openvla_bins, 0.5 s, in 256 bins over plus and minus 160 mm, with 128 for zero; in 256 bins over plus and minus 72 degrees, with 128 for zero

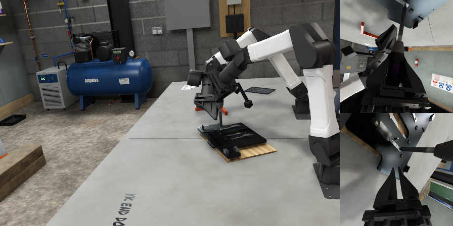R 193 17 1389, -12 92 -38, -34 -40 -85, 11. L 196 -58 1304, -36 40 84, -84 25 -48, 30. Camera 540, -10 -94 -32

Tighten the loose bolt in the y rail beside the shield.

128 128 128 128 128 128 37 128 131 130 127 128 128 67
